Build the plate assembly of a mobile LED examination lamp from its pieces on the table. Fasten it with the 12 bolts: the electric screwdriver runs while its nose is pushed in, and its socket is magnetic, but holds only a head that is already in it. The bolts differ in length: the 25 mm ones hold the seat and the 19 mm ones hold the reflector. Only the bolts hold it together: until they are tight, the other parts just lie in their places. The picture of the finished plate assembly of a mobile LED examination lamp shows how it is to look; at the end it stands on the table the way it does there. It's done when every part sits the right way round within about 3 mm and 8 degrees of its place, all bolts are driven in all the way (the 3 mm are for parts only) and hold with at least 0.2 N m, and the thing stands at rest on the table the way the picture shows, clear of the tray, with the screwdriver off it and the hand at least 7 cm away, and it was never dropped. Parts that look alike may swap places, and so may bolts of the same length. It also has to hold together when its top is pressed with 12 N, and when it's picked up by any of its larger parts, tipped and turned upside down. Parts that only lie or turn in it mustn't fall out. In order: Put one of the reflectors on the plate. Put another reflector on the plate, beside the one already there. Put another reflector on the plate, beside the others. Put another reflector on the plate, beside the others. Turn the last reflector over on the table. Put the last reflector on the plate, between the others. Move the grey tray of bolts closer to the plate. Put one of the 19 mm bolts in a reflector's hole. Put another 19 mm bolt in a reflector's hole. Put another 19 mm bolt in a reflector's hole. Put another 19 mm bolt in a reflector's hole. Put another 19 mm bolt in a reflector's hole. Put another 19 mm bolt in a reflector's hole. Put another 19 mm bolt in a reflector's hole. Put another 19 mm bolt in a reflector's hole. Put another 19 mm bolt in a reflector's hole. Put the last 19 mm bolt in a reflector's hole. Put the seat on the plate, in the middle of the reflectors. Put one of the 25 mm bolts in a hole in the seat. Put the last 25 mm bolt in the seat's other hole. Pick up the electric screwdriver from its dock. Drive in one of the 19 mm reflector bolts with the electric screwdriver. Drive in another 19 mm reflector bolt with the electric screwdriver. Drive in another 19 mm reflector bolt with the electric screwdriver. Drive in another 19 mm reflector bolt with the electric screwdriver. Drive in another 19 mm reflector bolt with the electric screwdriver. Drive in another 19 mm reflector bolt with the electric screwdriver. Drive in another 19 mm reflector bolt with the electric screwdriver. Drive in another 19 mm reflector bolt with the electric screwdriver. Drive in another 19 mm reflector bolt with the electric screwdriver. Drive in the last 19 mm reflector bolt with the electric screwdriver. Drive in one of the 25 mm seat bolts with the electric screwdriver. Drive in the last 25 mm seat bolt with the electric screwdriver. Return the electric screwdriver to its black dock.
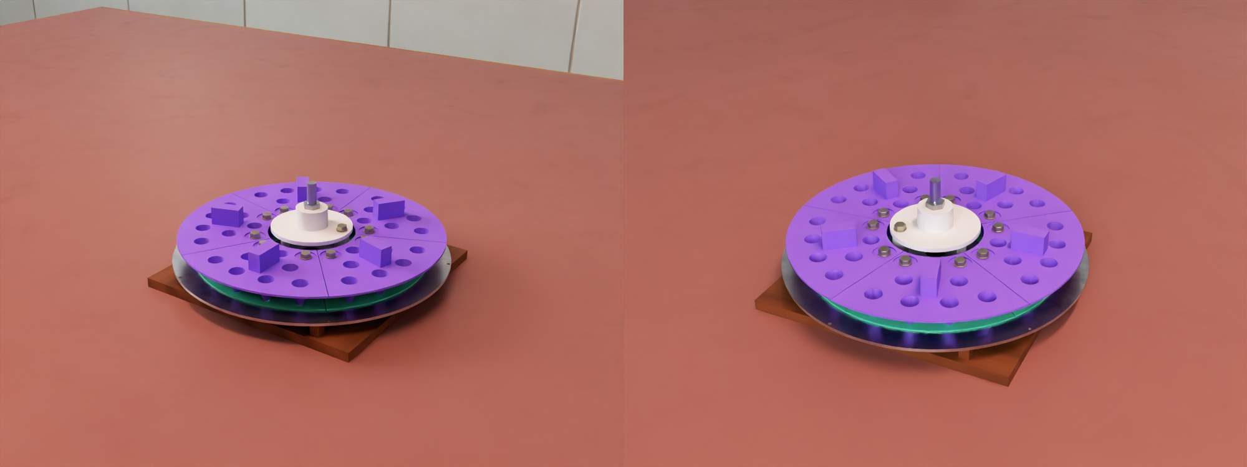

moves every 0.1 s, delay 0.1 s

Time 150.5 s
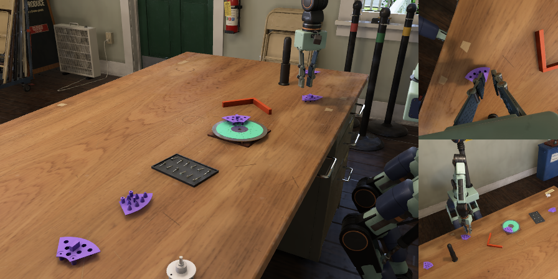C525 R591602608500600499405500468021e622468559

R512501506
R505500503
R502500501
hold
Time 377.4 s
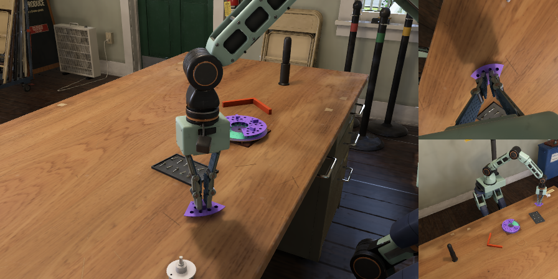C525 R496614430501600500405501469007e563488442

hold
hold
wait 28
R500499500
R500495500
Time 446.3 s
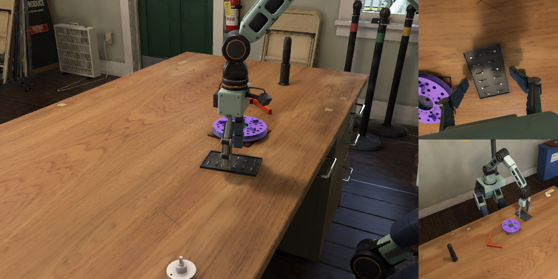C525 R514613485501600502472502404110e575481476

R498489498504488492500e494504496
R496493497506484489486
R495497496507481487500
R495500497507479486467
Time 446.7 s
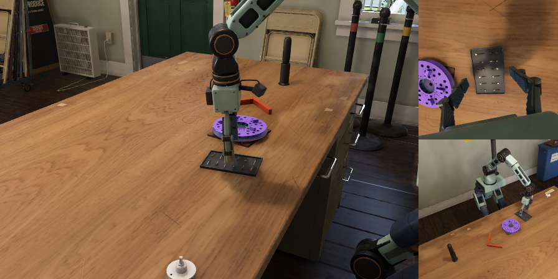C525 R513610484515598511496512401099e570485473

R495501497508477486500
R494501497508477486472
R494500496508478486500
R494500497508478486470
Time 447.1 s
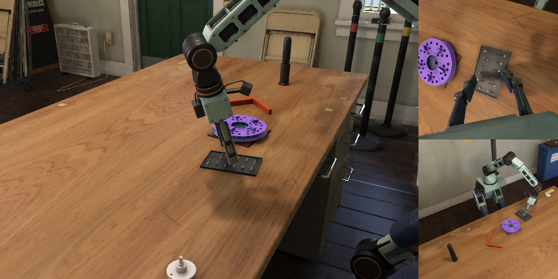C525 R510610482530590532537520409052e561493466

R495500497508478486500
R495500496508478486477
R494500496508477486500
R494500497509477486500
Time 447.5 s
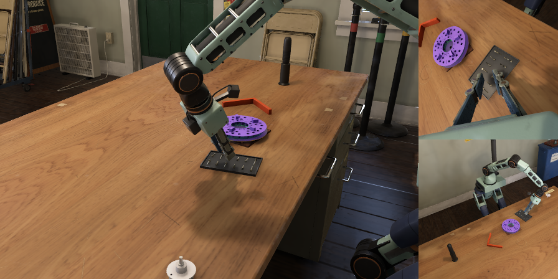C525 R508610481533578553569518430022e555502456

R494500497509478486500
R494500496508478486500
R494500497508479486500
R495502497507480487500
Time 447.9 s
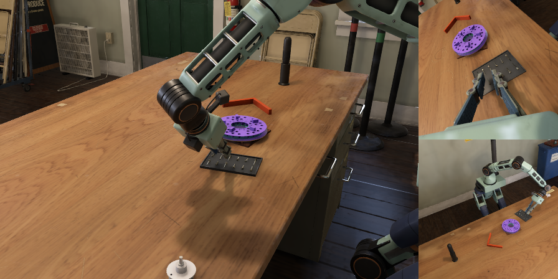C525 R505610480528563572591507458022e551508447

R495504498505484490500
R496504499504489493500
R498505499503493496500
R500505499
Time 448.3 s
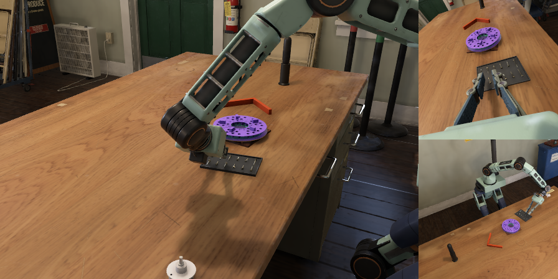C525 R504611479523557579596500472022e550512442

R500502500500499500500
hold
hold
hold
hold
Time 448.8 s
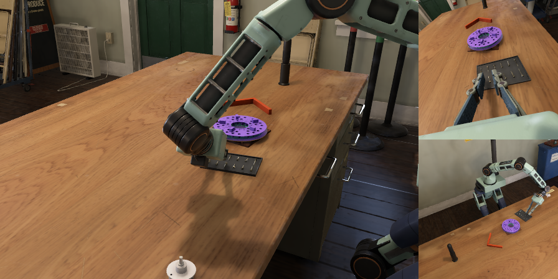C525 R504612479522557579596500473022e550512442

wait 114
R500500500500500500495
R500502500
R500504500500500500489
R500506500
R499508500
